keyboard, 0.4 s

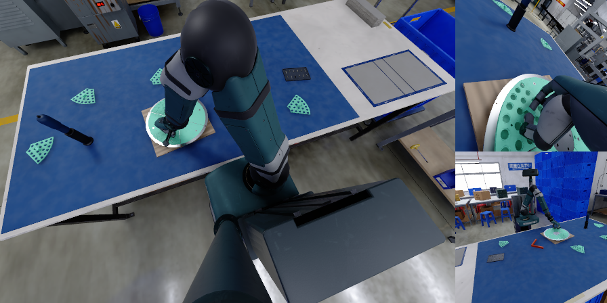R -280 648 342, -3 100 -1, -84 -2 54, 1, tips 18 35 107, 19 58 107, 7 45 63. Base. Camera 676, 0 93 36, 100 0 0

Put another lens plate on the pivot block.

> r9 z3 thumb 0 -1 -1 index 0 1 0 middle 0 -1 6
